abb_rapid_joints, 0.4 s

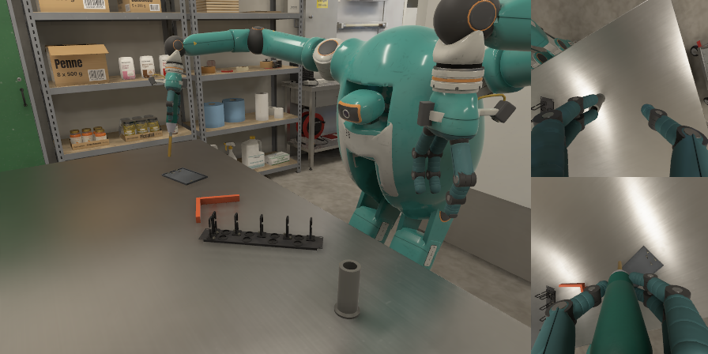R joints 65 98 -55 77 -67 74 -67, 485 -548 982, 22 18 -96, -44 -86 -26, 26, tips 0 -22 145, 12 21 146, -12 21 146. L joints 75 99 -51 104 -76 94 87, 415 429 1034, -1 0 -100, 50 86 0, 60, tips 0 39 146, 12 -37 147, -12 -38 147. Torso joints 461. Base. Camera 889 732 1259, -48 -80 -36, -85 52 -2
T_ROB_R: MoveAbsJ [64.5,98.0,-54.6,76.6,-67.2,74.2,-67.1], vmax, fine, tool0;
T_ROB_R: g_MoveTo 26.1;
T_ROB_R: Set_thumb [0.0,-22.2,145.2];
T_ROB_R: Set_index [11.5,20.7,146.1];
T_ROB_R: Set_middle [-11.5,21.3,146.2];
T_ROB_L: MoveAbsJ [75.4,98.5,-51.4,104.2,-76.2,94.5,87.2], vmax, fine, tool0;
T_ROB_L: g_MoveTo 59.6;
T_ROB_L: Set_thumb [0.0,39.0,145.7];
T_ROB_L: Set_index [11.5,-37.5,146.6];
T_ROB_L: Set_middle [-11.5,-37.8,146.5];
Set_torso [460.9];
Set_base [0.0,0.0,0.0];

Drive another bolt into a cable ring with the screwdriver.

T_ROB_R: MoveAbsJ [59.2,101.8,-54.8,76.1,-55.9,66.7,-46.6], vmax, fine, tool0;
T_ROB_R: g_MoveTo 11.6;
T_ROB_R: Set_thumb [0.0,4.5,133.9];
T_ROB_R: Set_index [11.5,-0.9,137.4];
T_ROB_R: Set_middle [-11.5,-1.4,137.2];
T_ROB_L: MoveAbsJ [75.3,98.6,-51.4,104.2,-76.2,94.4,87.1], vmax, fine, tool0;
T_ROB_L: g_MoveTo 60.1;
T_ROB_L: Set_thumb [0.0,39.3,145.7];
T_ROB_L: Set_index [11.5,-37.8,146.6];
T_ROB_L: Set_middle [-11.5,-38.2,146.6];
Set_base [0.0,0.1,0.0];
